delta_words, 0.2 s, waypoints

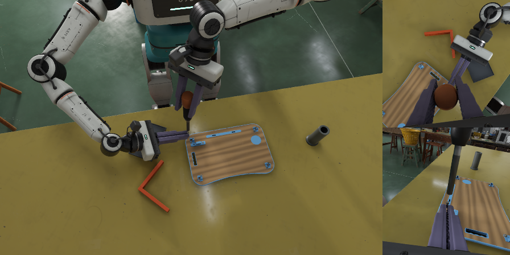R -22 800 358, 87 38 30, 33 0 -94, 2. L -16 602 352, -19 93 -30, -84 0 54, 34. Base. Camera 871, 0 90 44, 100 0 0

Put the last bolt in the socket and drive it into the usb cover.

R right 0 close 2 L left 2 down 9 away 1 cw 6 close 10 B500500500
